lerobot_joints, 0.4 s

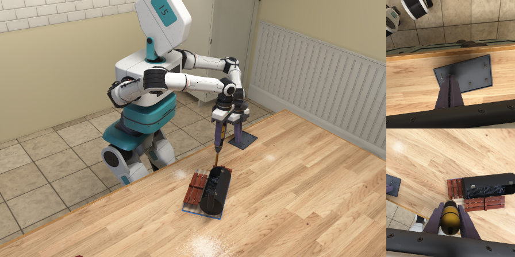R joints 128 20 -123 90 -54 76 54, 476 -109 195, 0 -2 -100, 0 -100 2, 36. L joints 76 47 -86 109 -108 80 -134, 468 183 17, 16 -5 -99, 30 95 0, 2. Torso joints 280. Base. Camera 935 -1310 1094, -37 75 -55, 88 48 6
{"right_j1.pos": 127.9, "right_j2.pos": 20.1, "right_j3.pos": -123.4, "right_j4.pos": 89.6, "right_j5.pos": -53.6, "right_j6.pos": 75.8, "right_j7.pos": 54.1, "right_grip.pos": 28, "left_j1.pos": 75.9, "left_j2.pos": 46.5, "left_j3.pos": -86.3, "left_j4.pos": 109.2, "left_j5.pos": -108.3, "left_j6.pos": 80.3, "left_j7.pos": -134.1, "left_grip.pos": 1, "t1.pos": 280.5, "forward.pos": 0.0, "left.pos": 0.0, "turn_left.pos": 0.0}

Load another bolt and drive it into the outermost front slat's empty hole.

{"right_j1.pos": 128.2, "right_j2.pos": 21.0, "right_j3.pos": -123.4, "right_j4.pos": 90.2, "right_j5.pos": -53.7, "right_j6.pos": 75.4, "right_j7.pos": 53.9, "right_grip.pos": 20, "left_j1.pos": 75.7, "left_j2.pos": 46.6, "left_j3.pos": -86.4, "left_j4.pos": 109.1, "left_j5.pos": -108.5, "left_j6.pos": 80.0, "left_j7.pos": -134.1, "left_grip.pos": 0, "t1.pos": 280.2, "forward.pos": 0.0, "left.pos": 0.0, "turn_left.pos": 0.0}
